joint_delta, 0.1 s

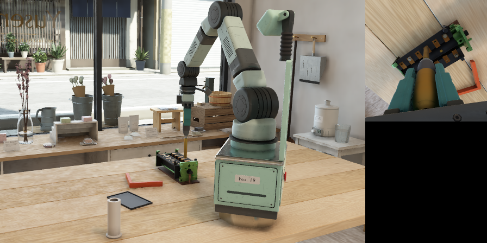R joints 51 32 4 105 -3 43 -62, 318 -378 233, 0 0 -100, -30 95 0, 30. Camera -153 1513 623, 25 -95 -20, -97 -26 3

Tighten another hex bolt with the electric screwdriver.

R505497501504502498495490
